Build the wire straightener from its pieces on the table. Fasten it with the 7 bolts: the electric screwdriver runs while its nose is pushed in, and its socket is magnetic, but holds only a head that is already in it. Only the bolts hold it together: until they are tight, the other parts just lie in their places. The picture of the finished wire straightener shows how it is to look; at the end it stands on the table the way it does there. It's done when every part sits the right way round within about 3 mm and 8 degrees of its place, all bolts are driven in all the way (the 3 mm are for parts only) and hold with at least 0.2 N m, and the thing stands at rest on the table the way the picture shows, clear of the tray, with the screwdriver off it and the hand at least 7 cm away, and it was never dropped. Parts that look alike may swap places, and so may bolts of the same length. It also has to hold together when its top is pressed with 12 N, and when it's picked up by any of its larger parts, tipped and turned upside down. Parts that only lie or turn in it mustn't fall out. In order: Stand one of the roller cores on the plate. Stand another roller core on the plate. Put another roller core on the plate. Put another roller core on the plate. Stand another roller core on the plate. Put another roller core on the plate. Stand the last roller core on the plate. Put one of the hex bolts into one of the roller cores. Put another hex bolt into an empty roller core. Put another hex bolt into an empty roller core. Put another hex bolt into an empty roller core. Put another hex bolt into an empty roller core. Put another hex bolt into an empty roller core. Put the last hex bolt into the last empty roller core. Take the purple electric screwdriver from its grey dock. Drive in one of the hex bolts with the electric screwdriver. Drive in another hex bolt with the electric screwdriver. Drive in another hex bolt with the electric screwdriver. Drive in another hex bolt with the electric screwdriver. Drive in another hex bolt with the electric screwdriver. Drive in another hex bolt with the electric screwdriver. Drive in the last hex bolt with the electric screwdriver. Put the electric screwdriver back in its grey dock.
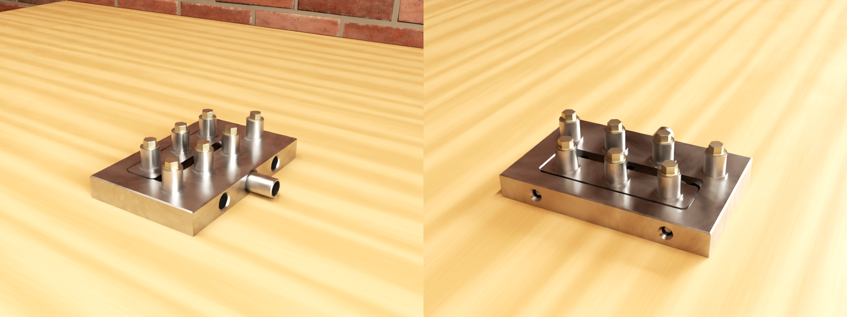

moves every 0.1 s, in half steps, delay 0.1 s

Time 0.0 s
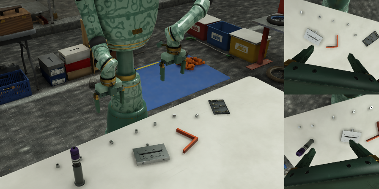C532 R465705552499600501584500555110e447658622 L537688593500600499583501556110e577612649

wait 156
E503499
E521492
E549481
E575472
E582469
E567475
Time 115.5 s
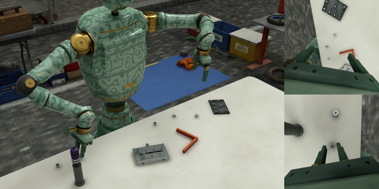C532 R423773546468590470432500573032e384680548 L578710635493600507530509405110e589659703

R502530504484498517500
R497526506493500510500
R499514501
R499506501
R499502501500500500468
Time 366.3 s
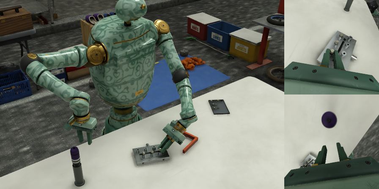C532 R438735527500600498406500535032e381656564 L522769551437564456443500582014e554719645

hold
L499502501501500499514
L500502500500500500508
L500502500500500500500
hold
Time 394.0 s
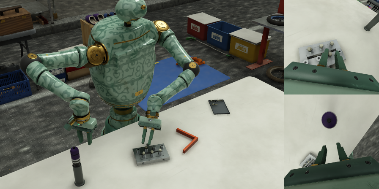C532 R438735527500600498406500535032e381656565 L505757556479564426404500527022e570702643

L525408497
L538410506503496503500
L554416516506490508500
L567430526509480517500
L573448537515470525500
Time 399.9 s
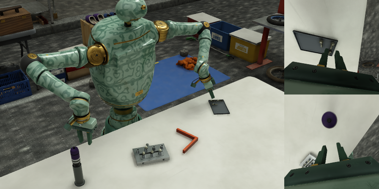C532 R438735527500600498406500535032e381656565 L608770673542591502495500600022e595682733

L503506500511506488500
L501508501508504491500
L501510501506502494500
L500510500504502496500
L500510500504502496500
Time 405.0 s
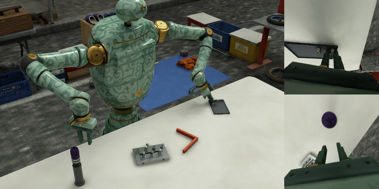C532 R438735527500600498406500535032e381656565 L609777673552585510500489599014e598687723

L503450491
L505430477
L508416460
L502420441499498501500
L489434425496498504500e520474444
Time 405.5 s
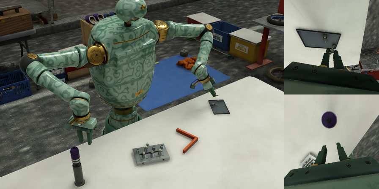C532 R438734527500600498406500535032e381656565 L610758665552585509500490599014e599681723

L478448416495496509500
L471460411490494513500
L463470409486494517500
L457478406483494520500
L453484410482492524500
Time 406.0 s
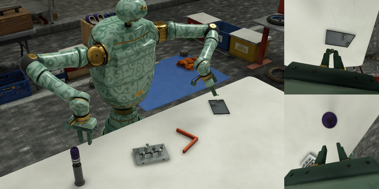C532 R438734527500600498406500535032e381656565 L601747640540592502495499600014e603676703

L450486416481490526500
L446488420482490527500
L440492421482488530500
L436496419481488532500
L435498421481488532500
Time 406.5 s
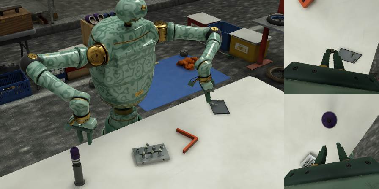C532 R438735527500600498406500535032e381656565 L587745619517598491484512598014e603677689

L433500422482488533500
L432502424484488534500
L431502425484486534500
L429504429485486536500
L428506434487488537500
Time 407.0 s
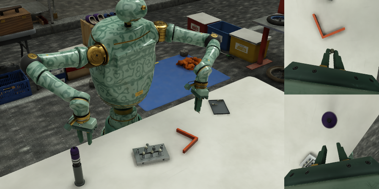C532 R438735527500600498406500535032e381656565 L568745597487597477467518593014e599684676

L426508432487488537500
L426510432488488536500
L424512432488488536500
L422512434491490536500
L421512435492490534500
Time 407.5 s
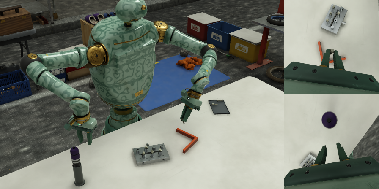C532 R438735527500600498406500535032e381656565 L547747578459584465452512587014e591696664

L418516438494490533500
L415518444494492533500
L416524449493494527500
L416536455496494521500
L430542469497496514500
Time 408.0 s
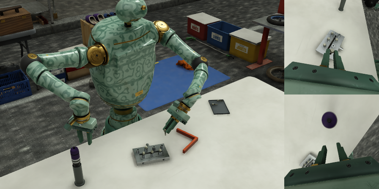C532 R438735527500600498406500535032e381656565 L524752562439567459445500583014e576709653

L452548487
L476542499
L492526503
L500512503
hold
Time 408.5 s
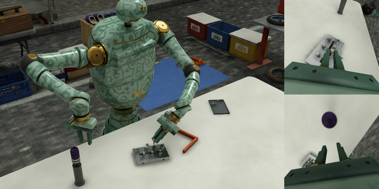C532 R438735527500600498406500535032e381656565 L515761559436564458443498582014e570714651

L501502501
L501500501
hold
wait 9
L500500500
L500504500
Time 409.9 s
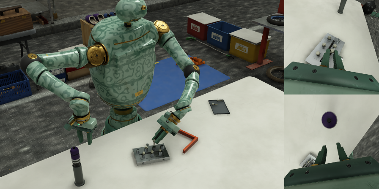C532 R438735527500600498406500535032e381656565 L515762559436564458443498582014e570715651

L501506501
L500504500
L500504500
L499504501
hold
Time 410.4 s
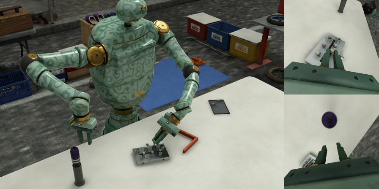C532 R438735527500600498406500535032e381656565 L515763559436564458443498582014e569715651

L500502503
hold
L500502500
hold
hold
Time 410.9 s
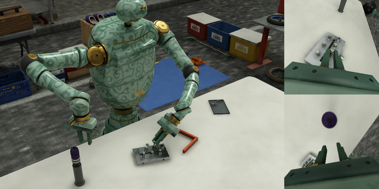C532 R438735527500600498406500535032e381656565 L515764559436564458443498582014e569716651

L500502500
L500504500
L499506501
L499508501
L501508501
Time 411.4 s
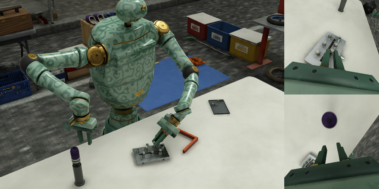C532 R438735527500600498406500535032e381656565 L515765559436564458444498583014e568716651

L501508501
L500508500
L500508500
L500508500
L499508501
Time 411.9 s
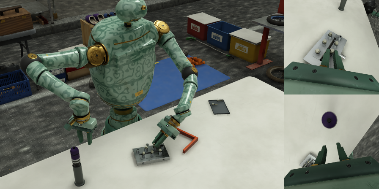C532 R438735527500600498406500535032e381656565 L515768559436564458444498583014e567718651

L500504503
hold
L500500500
hold
hold
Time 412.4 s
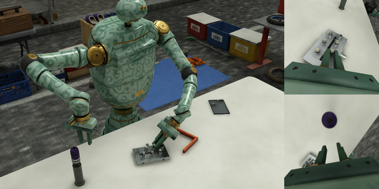C532 R438735527500600498406500535032e381656565 L515769559436564458444498582014e566718651

hold
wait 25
L500500503500500500515
L500500503500500500508
hold
L500498500
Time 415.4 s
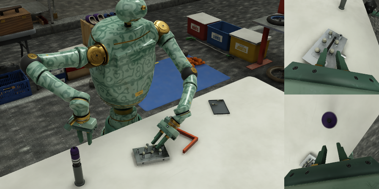C532 R438735527500600498406500535032e381656565 L515769559436564458443498582022e567718651

hold
L500494500
L500486500
L500478503
L503466506
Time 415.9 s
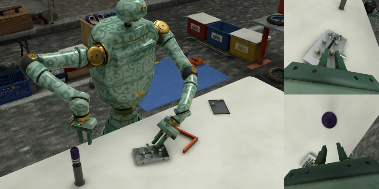C532 R438735527500600498406500535032e381656565 L515767559436564458443498582022e568717651

L513448512
L525436526
L541440547501502496500
L555452564503502489500
L564470569502502483500
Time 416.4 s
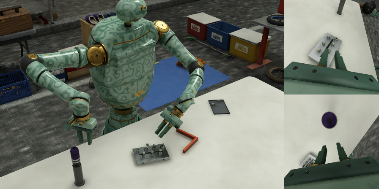C532 R438735527500600499406500535032e381656565 L524751569439568458443501582022e582708660

L567482572504504479500
L567490575507506476500
L568494579508508474500
L570496581508508472500
L571496579508508472500
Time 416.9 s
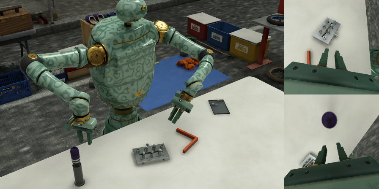C532 R438735527500600499406500535032e381656565 L543748590456582464448510585022e596697676

L569500578509508470500
L569504575511508469500
L569508575512508470500
L571508576512508470500
L569508578514508469500
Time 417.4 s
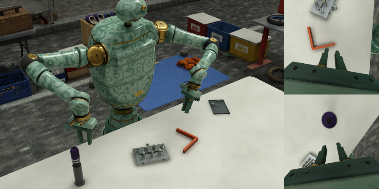C532 R438735527500600499406500535032e381656565 L562750611479594473458516589022e601688692

L565508579514510469500
L565510576514510469500
L571514576516510469500
L574512576516510469500e499478544
L571510576516510469500
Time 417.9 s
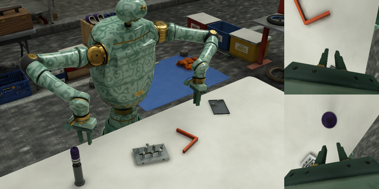C532 R438735527500600498406500535032e381656565 L579752630503599485470515594022e602682706

L568510576518508470500
L567514575516508471500
L568520574518508473500
L567524575518508473500
L561530569517508477500
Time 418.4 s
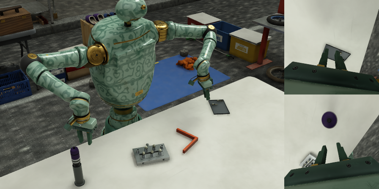C532 R438735527500600499406500535032e381656565 L599758652531595500481506598022e600682718

L552538561512506481500
L536544543508502489500
L520542525
L509532511501502499500
L504522504
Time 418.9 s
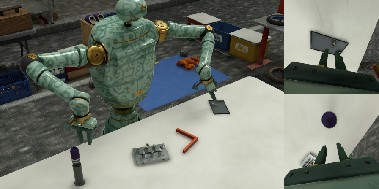C532 R438735527500600498406500535032e381656565 L608768662539592505485501599022e599685723

hold
L500502500
hold
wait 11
L499500501
L499502501500500494500
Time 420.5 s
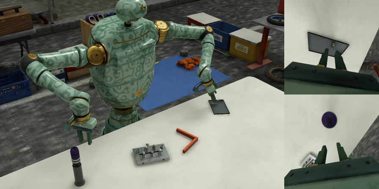C532 R438735527500600498406500535032e381656565 L608770663540592505485501599022e599686723

L500506503503500486500
L503518503502502483500
L506532506502502483500e501518479
L506532506501502487500
L503520503
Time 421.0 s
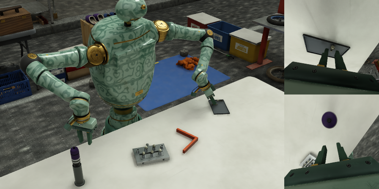C532 R438735527500600498406500535032e381655564 L609776663551586506486501599022e599690718

L501510501
hold
L500500500
L499500501501500499479
hold
hold
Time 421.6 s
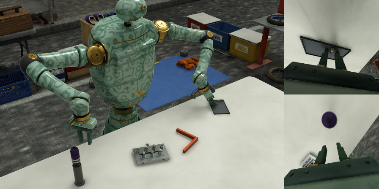C532 R438735527500600498406500535032e381656564 L609777664552585506487501599013e599691718

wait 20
L500498500
L500494500
L500482497
L501460493
L504438484
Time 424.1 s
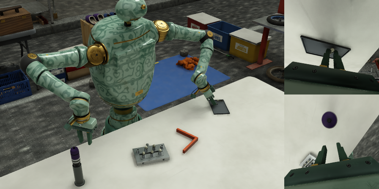C532 R438735527500600498406500535032e381656564 L609773663552585506487501599014e599689719

L509424467
L510420449499498501500
L497430431496498504500e516474452
L484446418495498509500
L476462413492496514500
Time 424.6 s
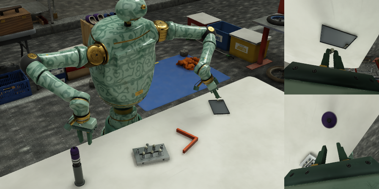C532 R438735527500600498406500535032e381656565 L610755649550587504486503599014e602682710

L469472412488496519500
L460478412485496522500
L453482416482494524500
L445486419482494527500
L439490422482494530500
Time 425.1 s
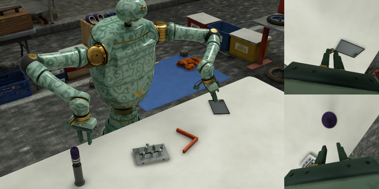C532 R438735526500600498406500535032e381656565 L599748625531595495479512597014e603681694

L438494421481492532500
L436496422481492534500
L435500426482492536500
L435502429482492536500
L434502431482492536500
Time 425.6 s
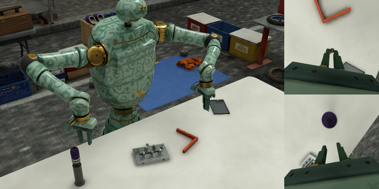C532 R438735527500600498406500535032e381656565 L581747604501598481467518593014e600686682

L432504429484490537500
L432506429487490537500
L431508431487492537500
L429508435487492537500
L427510438488492538500
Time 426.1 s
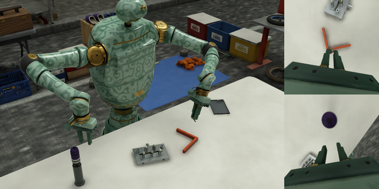C532 R438735526500600498406500535032e381656565 L562748584470590468453515587014e594695671

L422512442489494537500
L418514444491494536500
L418518446491494533500
L418522449494494530500
L419528458495496526500
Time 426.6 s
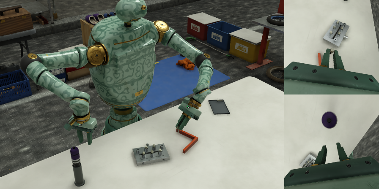C532 R438735527500600498406500535032e381656565 L540751568444572459445505583014e583708660

L426536470496498518500
L445544486497498509500
L465542496
L483530503
L497514503
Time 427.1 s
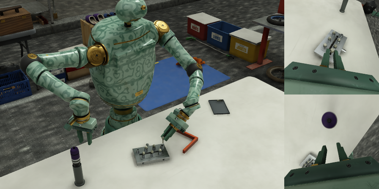C532 R438735527500600498406500535032e381656565 L525761562437564456443500582014e573716656

L500506503500500500500
hold
hold
L501500501
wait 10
L500500500
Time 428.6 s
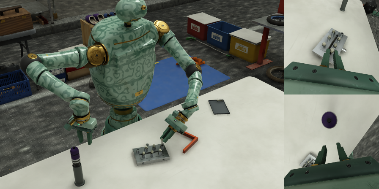C532 R438735527500600498406500535032e381656565 L525762562437564456443500582014e573716656

L500502500
L500504500
hold
L500502500
L500502500
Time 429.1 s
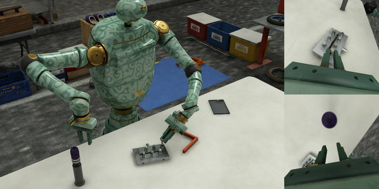C532 R438735527500600498406500535032e381656565 L525763562437564456443500582014e573717656

L500502500
hold
L500500500
L500502500
hold
L499502501
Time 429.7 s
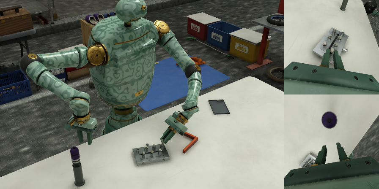C532 R438735527500600498406500535032e381656565 L525764562437564457443500582014e572717656

L499504501
L499506501
L500506500
L501508501
L500508503
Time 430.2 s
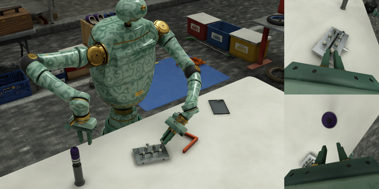C532 R438735527500600498406500535032e381656565 L525766562437564457443500582014e571718656

L499508501
L500508500
L500510500
L501508501
L501506501
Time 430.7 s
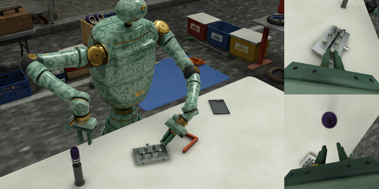C532 R438735527500600498406500535032e381656565 L525768562437564457443500582014e570719655

hold
hold
hold
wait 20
L499500501500500500514
L499500501500500500508
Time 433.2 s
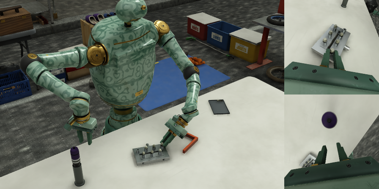C532 R438735527500600498406500535032e381656565 L525769562437564456443500582016e570719656

hold
L500494500
L500488500
L500480500
L500470503
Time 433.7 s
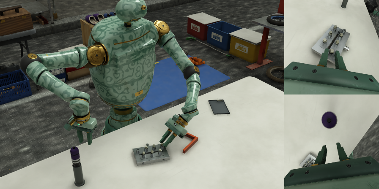C532 R438735527500600498406500535032e381656565 L525767562437564456443500582022e571718656

L506450511
L515436522
L535438542500502497500
L555450561500502492500
L562464574503502486500
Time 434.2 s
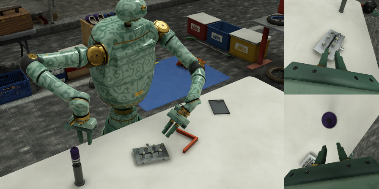C532 R438735526500600499406500535032e381656565 L531753569438566456443502582022e584711665

L561476578504504482500
L561484578504506479500
L565490579505506477500
L568494579505506474500
L565498576507508473500
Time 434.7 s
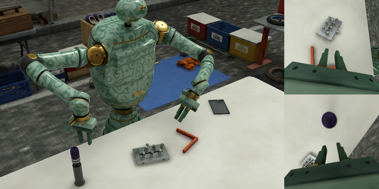C532 R438735527500600499406500535032e381656565 L549748590452578460447510584022e596701683

L561500575509508473500
L559500574508508472500
L561502572508508472500
L562504574511508471500
L564504578511510471500
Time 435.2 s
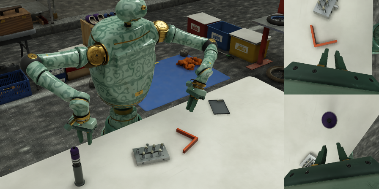C532 R438735527500600498406500535032e381656565 L566748610472590468457518588022e601692699

L564506581511510471500
L568506579512510470500
L571506576514510469500
L568510574514510469500
L565512574514510471500
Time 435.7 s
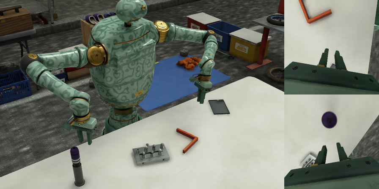C532 R438735527500600498406500535032e381656565 L586750634499598480471519594022e601686714

L564512575515510473500
L562512577516510471500
L562516577516510471500
L561520575515508473500
L561522578516508474500
